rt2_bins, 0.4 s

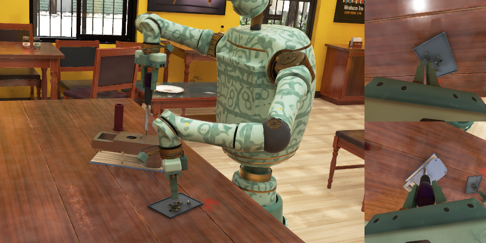R 413 -145 1047, 0 1 -100, -50 87 0, 35. L 475 282 821, -15 5 -99, -32 -95 0, 8. Base. Camera 1017 1432 1423, -41 -87 -29, -91 41 8

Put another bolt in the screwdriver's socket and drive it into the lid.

0 128 128 126 128 128 128 198 128 128 124 128 128 128 235 128 128 128
